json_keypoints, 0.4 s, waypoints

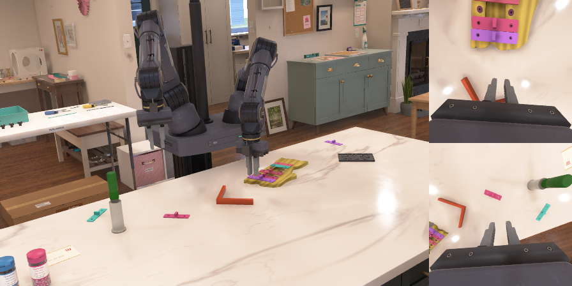R 403 -458 1006, 0 1 -100, -34 -94 0, 24. L 480 -121 842, -1 0 -100, 94 35 -1, 16. Base. Camera 1759 -1111 1434, -80 52 -28, 56 83 -7
{"right": {"points": [403.3, -458.4, 1125.8, 410.2, -437.2, 1005.9, 395.2, -478.3, 1005.7]}, "left": {"points": [481.0, -120.5, 961.7, 497.1, -114.5, 841.6, 463.6, -127.0, 841.8]}, "base": [0.0, 0.0, 0.000]}

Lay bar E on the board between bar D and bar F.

{"right": {"points": [373.8, -498.7, 1105.0, 388.6, -482.0, 985.1, 357.8, -513.1, 984.9]}, "left": {"points": [457.9, -46.6, 972.8, 477.8, -39.7, 852.7, 436.4, -53.6, 853.0]}, "base": [-0.1, 0.0, 0.000]}
